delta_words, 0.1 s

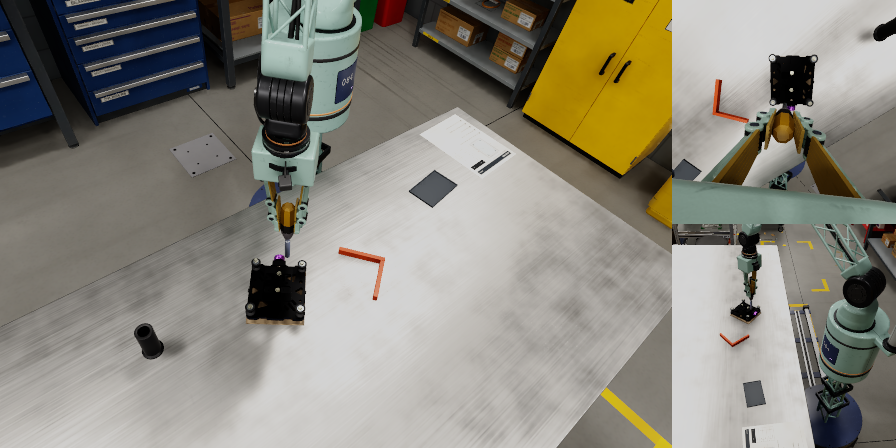R -37 785 659, 2 100 2, -99 2 10, 32. Base. Camera 1011, 7 76 64, 100 -9 0

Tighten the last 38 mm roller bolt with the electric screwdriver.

R left 42 up 4 near 2 tipaway 0 close 32
